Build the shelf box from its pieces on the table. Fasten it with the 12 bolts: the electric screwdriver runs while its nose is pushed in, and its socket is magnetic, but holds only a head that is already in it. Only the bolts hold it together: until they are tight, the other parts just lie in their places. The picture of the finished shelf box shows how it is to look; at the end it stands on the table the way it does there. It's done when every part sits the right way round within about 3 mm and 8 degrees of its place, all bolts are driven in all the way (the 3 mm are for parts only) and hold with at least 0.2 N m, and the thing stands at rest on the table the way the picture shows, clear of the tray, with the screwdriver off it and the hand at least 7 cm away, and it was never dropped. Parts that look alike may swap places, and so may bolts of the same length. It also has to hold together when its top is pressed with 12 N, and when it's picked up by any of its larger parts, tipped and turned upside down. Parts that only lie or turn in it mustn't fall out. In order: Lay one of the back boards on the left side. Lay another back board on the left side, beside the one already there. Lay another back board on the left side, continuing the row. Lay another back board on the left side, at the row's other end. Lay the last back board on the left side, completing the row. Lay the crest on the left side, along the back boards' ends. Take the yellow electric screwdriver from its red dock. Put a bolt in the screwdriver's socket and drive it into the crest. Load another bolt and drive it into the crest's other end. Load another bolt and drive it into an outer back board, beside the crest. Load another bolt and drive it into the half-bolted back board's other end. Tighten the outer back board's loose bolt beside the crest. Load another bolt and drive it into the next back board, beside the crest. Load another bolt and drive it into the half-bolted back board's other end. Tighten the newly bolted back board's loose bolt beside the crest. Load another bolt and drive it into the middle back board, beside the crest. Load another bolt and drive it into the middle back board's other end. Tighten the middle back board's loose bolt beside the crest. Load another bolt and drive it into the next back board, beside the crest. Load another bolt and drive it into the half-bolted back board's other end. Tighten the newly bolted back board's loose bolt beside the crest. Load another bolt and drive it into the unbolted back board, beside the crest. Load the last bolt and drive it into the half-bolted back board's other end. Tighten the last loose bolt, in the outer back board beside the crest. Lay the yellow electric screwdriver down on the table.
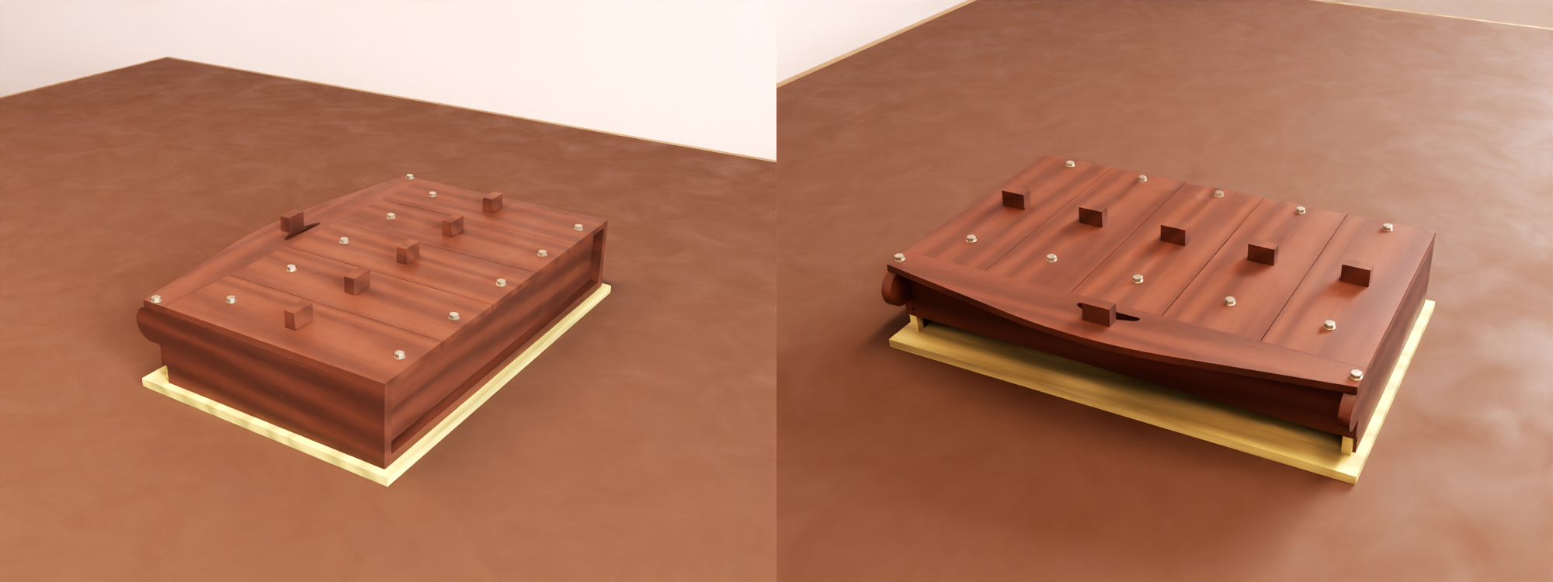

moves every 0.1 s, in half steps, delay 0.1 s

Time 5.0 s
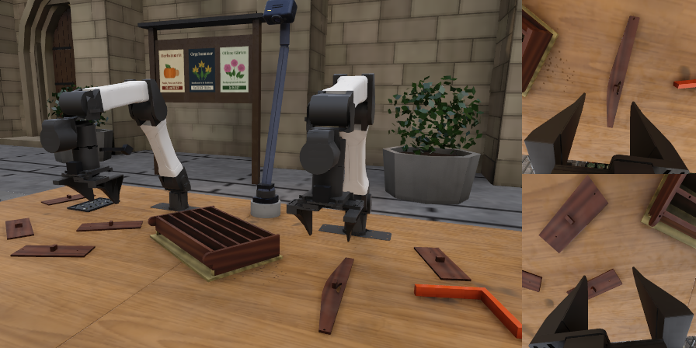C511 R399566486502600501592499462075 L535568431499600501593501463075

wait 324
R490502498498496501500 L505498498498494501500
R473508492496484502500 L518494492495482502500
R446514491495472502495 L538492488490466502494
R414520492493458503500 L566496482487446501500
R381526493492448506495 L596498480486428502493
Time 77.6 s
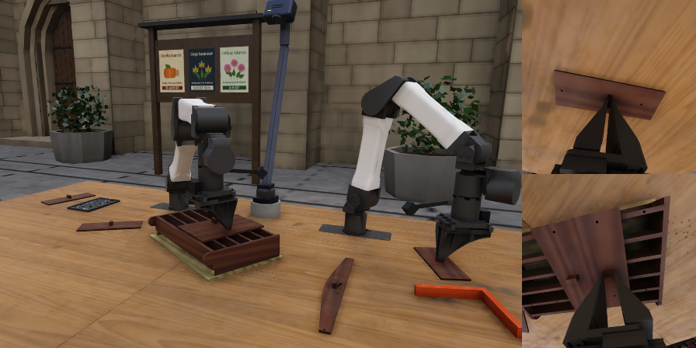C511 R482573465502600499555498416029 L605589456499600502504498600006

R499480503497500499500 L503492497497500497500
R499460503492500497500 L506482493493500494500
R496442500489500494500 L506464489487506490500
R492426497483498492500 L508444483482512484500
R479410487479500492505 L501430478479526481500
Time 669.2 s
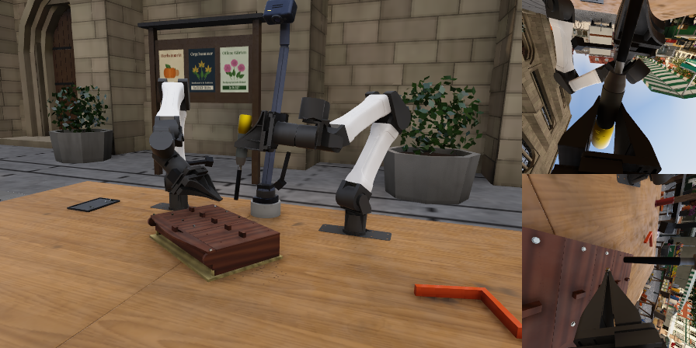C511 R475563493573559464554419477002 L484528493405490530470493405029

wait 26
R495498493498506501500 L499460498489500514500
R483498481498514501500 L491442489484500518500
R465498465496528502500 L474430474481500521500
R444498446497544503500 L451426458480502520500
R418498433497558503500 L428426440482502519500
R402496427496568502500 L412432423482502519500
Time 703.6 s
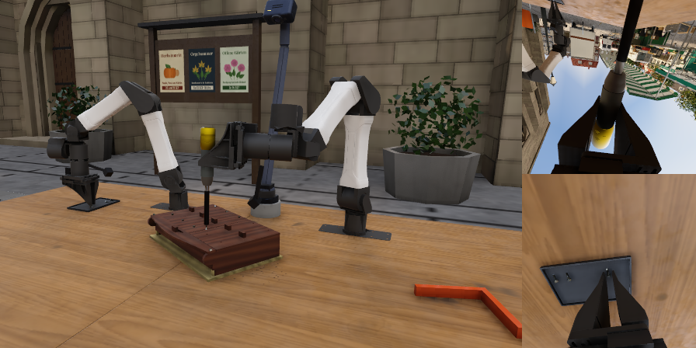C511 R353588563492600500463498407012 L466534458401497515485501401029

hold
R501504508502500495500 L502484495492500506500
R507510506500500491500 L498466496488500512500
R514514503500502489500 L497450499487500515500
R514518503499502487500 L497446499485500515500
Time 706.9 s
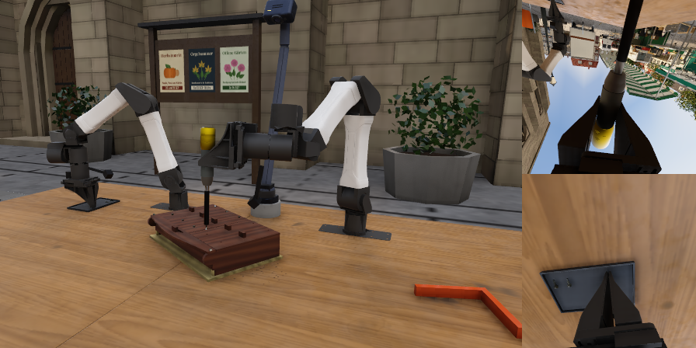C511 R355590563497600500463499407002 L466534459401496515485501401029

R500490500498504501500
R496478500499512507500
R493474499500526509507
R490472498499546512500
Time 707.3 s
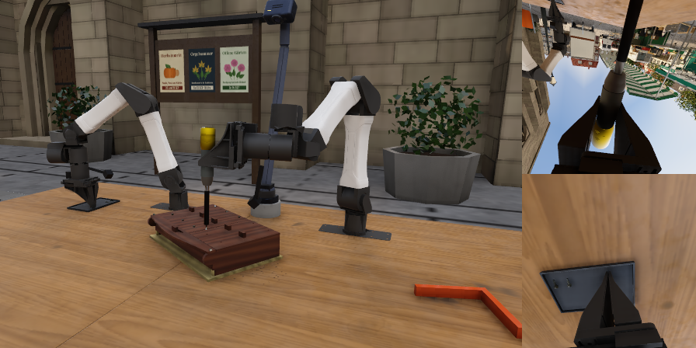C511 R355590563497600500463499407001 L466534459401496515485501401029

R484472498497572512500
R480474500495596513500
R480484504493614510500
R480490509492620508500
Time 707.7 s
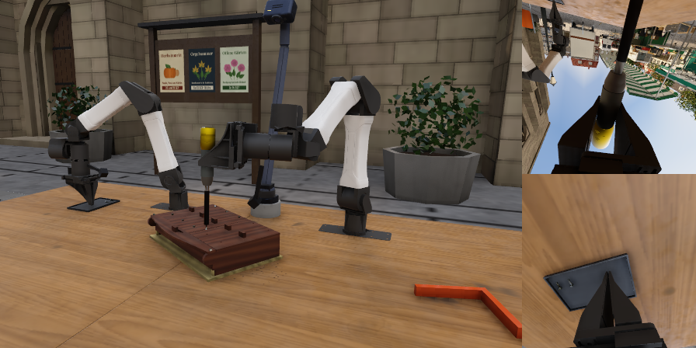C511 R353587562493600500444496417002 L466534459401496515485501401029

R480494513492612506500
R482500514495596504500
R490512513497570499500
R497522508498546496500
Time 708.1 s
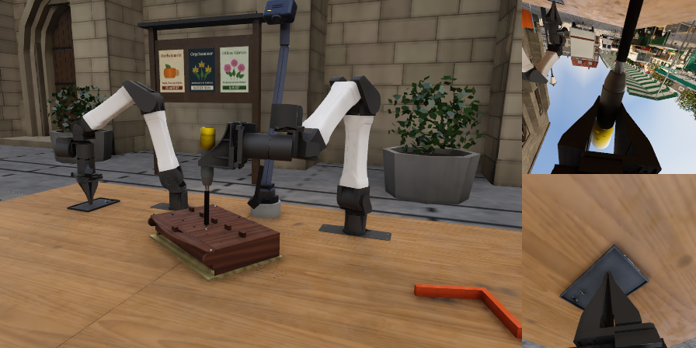C511 R351587564493600501412494452002 L466534459401496515485501401029

R501524506499526494500
hold
hold
hold
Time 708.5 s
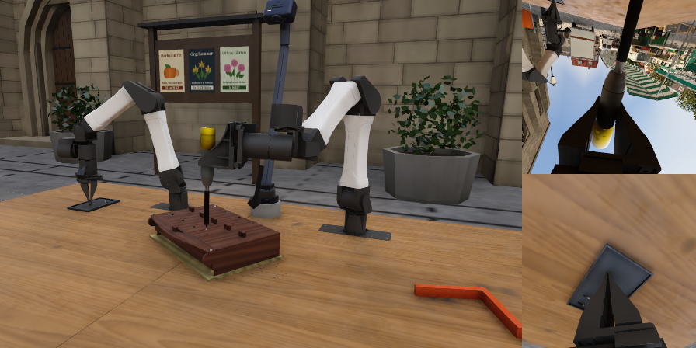C511 R351588564494600501406495468002 L466534459401496515485501401029

R502516505
hold
hold
hold
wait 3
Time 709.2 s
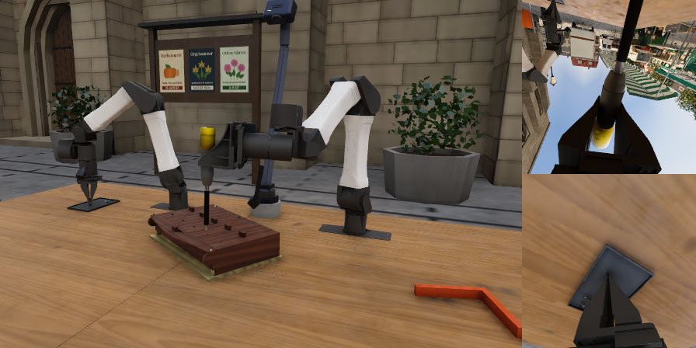C511 R351589564495600501405495468002 L466534459401496515485501401029

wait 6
R502516505
R504520505500504496500
R507522506499504494500
R507526506
R507526506501504493500
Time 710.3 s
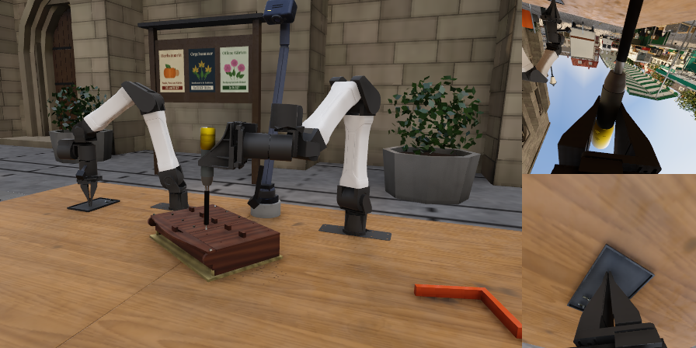C511 R351589564495600501405495468002 L466534459401496515485501401029

R506522504499504494514
R506520504500504496510
hold
R506516504
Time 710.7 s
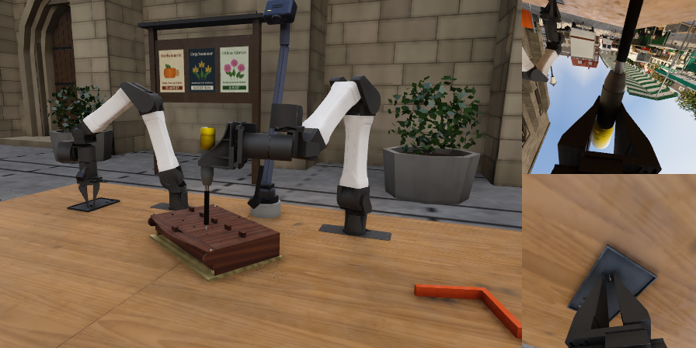C511 R351590564496600501405497469013 L466534459401496515485501401029

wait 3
R504506505502502499500
R501494506502500504500
R502484504503488507500
R505478502505472511500
R513474501507448512500
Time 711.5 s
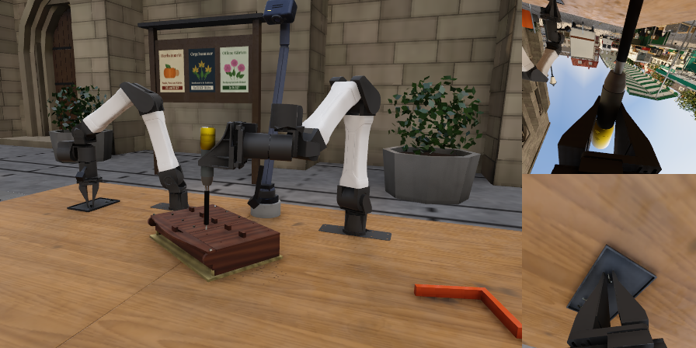C511 R351590564496600500405496468012 L466534459401496515485501401029

R522474501507420512500
R532480503510396509500
R539490505511376506500
R541496508514364503500
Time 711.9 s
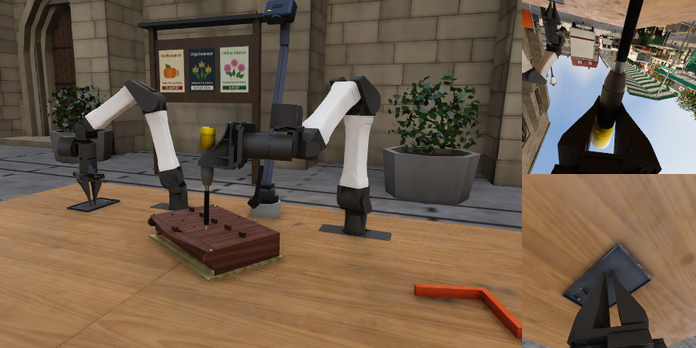C511 R353587564491600501419493442012 L466534459401496515485501401029

R538498512514358503500
R531496517514356503500
R524494520515356504500
R515494524515356504500
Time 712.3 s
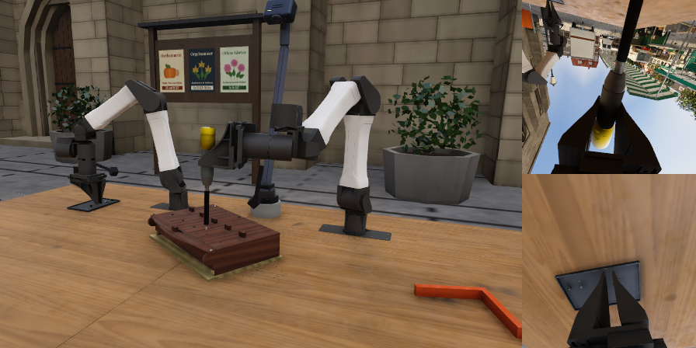C511 R358587564492600500465497406012 L466534459401496515485501401029

R507494525513354505500
R498494525513352505500
R488494523515348504500
R482494519513348505500
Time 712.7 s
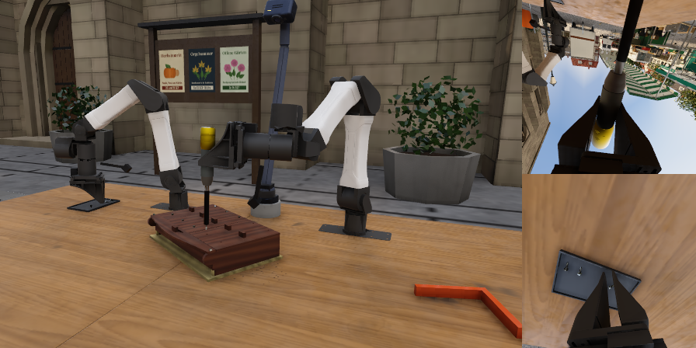C511 R361587567492600500525502403012 L466534459401496515485501401029

R475492513514350507500
R470492507514354507500
R466492502514354507500
R460492494514356507500
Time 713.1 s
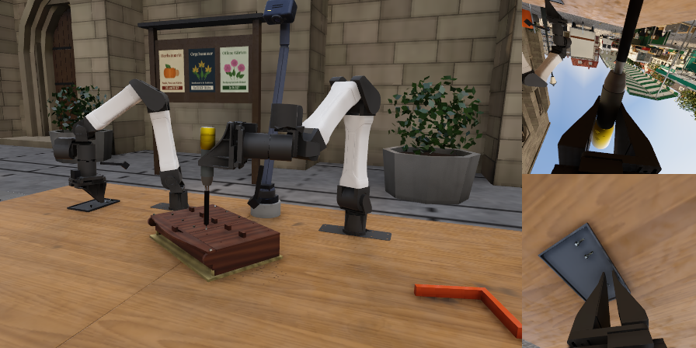C511 R359587568492600500577506437012 L466534459401496515485501401029

R459492487514356507500
R460492483513364505500
R464492477511372506500
R472498475510392502500
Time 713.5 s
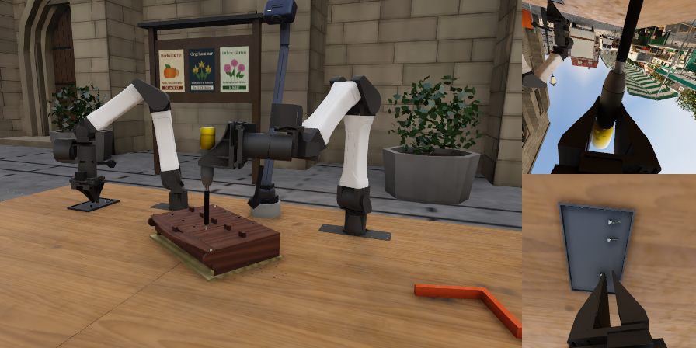C511 R355587567492600499599508492012 L466534459401496515485501401029

R484510479508416499500
R493516484505442496500
R498518490505466496500
R500516496503482497500
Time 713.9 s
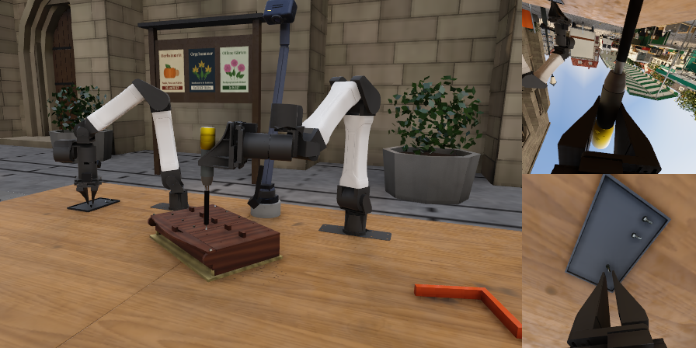C511 R352587564493600499596507528012 L466534459401496515485501401029

hold
hold
hold
hold
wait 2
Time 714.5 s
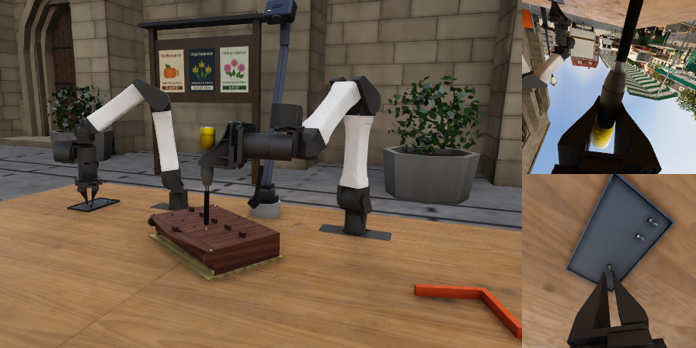C511 R352587564493600499595507532012 L466534459401496515485501401029

hold
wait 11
R500514500501498497500
R495514504501502497500
R492514508499504498500
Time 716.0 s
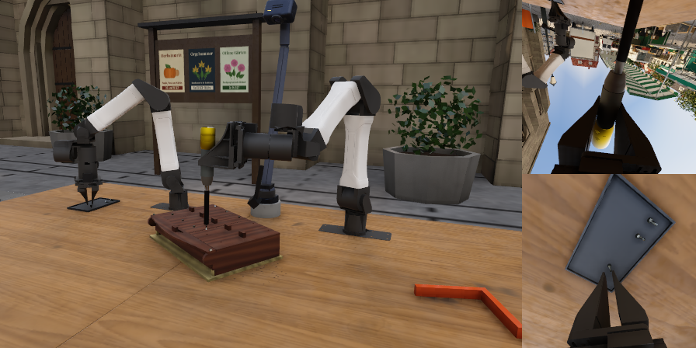C511 R352588564493600499595507532012 L466534459401496515485501401029

R493516510501504497500
R492516508
R492514506
R493514505501502497500
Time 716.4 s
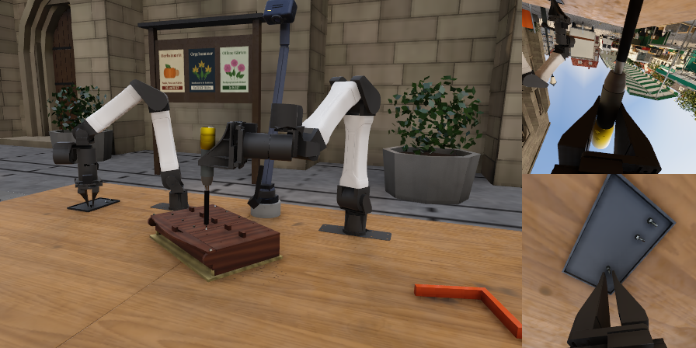C511 R352589564495600499595505531012 L466534459401496515485501401029

R495514504
R498516505
R495512504
hold
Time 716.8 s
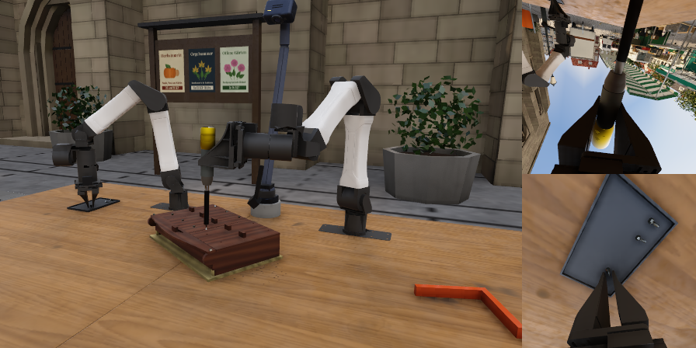C511 R353590564496600500595504531012 L466534459401496515485501401029

hold
hold
hold
hold
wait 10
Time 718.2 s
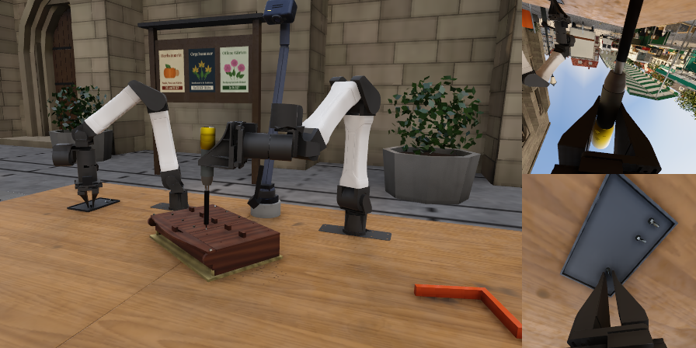C511 R353590564496600500595504531012 L466534459401496515485500401029

hold
hold
hold
hold
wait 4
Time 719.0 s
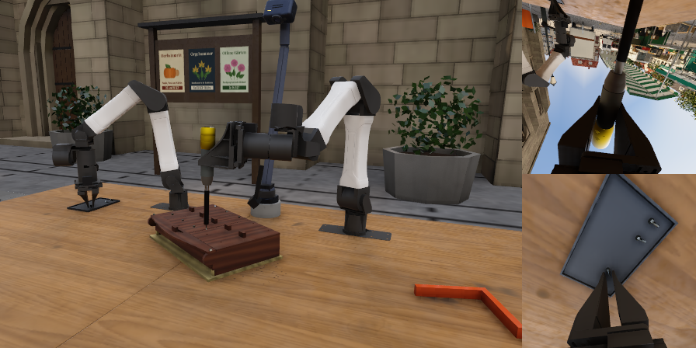C511 R353590564496600500595504531012 L466534458401496515485500401029

hold
hold
hold
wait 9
R495508504500502500497
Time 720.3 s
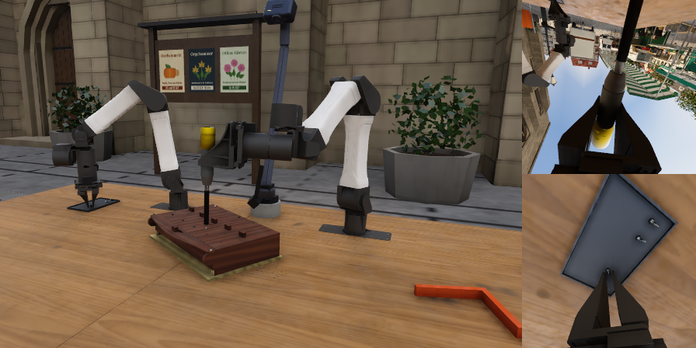C511 R353590564496600500595504531012 L466534458401496515485500401029

hold
R495508504500502500497
hold
R495508504
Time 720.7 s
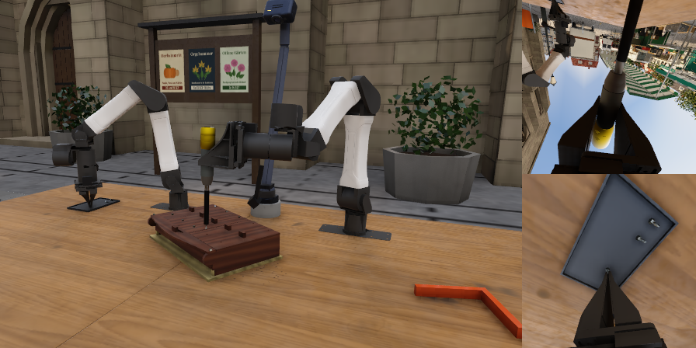C511 R352590564496600500595504531002 L466534458401496515485500401029

hold
R495504502500502500497
R492492501498502505500
R487478499499502512500
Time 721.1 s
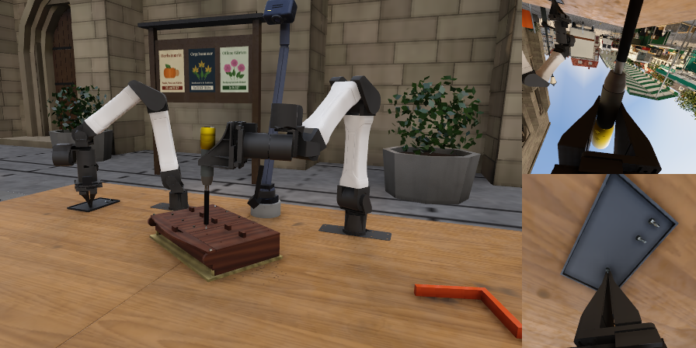C511 R352590564496600500595504531001 L466534458401496515485500401029

R482462488492506517507
R479450472488512523500
R477442447479518527500
R478442420470524526500
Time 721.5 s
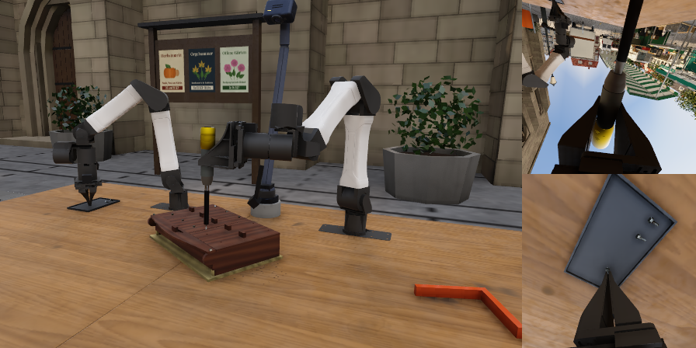C511 R352588563492600498595508529002 L466534458401496515485500401029

R486452388463528521500
R495460365456530515500
R506464353454532509500
R514466352453532503500
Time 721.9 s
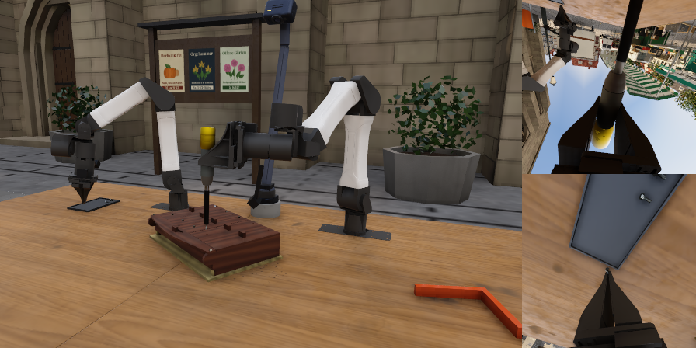C511 R352584551486598487597516520002 L466534458401496515485500401029

R524464352451532498500
R533460350451532493500
R543456348451530489500
R554452345452528484500
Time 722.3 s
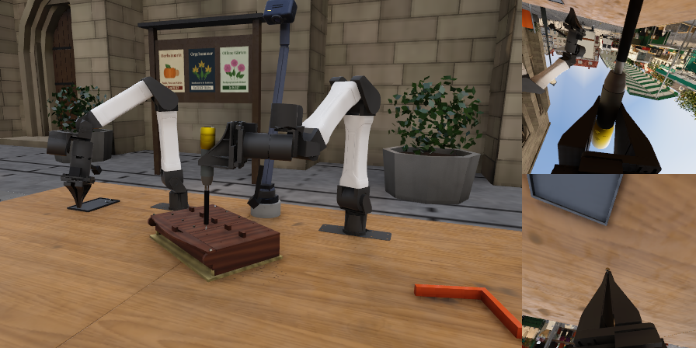C511 R358582532488595472599515507002 L466534458401496515485500401029

R566450347452526480500
R576448349454526474500
R584444354454524470500
R593440359456522465500
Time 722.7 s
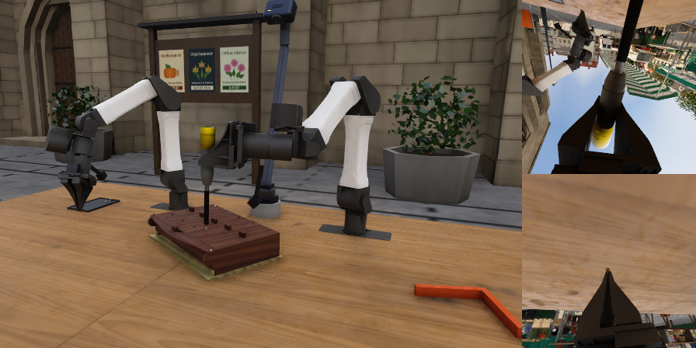C511 R369579513495590457600504497002 L466534458401496515485500401029

R602436364459520461500
R611432370462518458500
R621428377465516454500
R629424386468514451500
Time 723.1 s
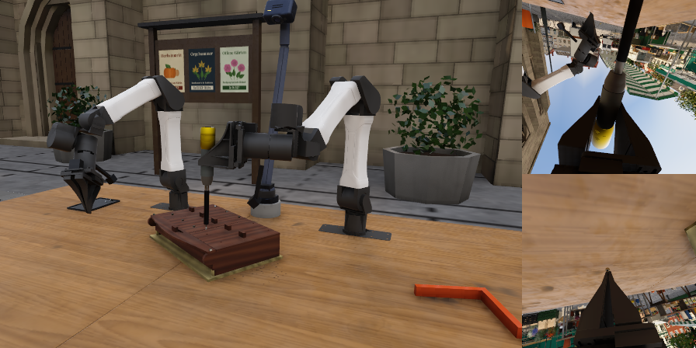C511 R384575496507584446599486492002 L466534458401496515485500401029

R634420397473512448500
R638418407477510447500
R642426411486508443500
R644436415493504440500
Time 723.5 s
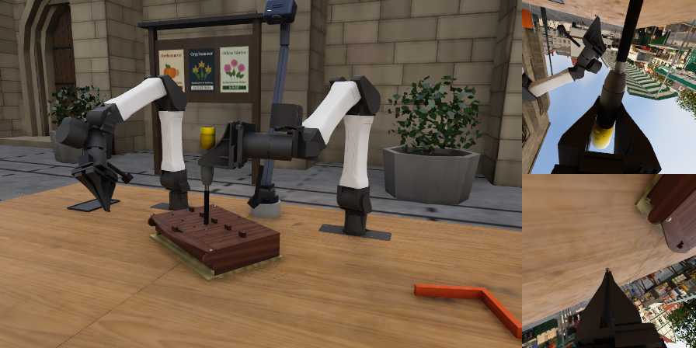C511 R403569484524576439593464491002 L466534458401496515485500401029

R640446417501502438500
R636458416510500439500
R635474419518498437500
R640482421527498438500
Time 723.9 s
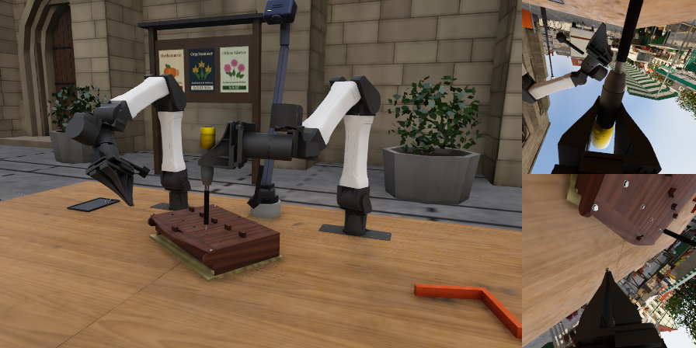C511 R422563474542568441581442492002 L466534458401496515485500401029

R646484425531496441500
R650484428533494442500
R643488437532492449500
R631492449531492456500
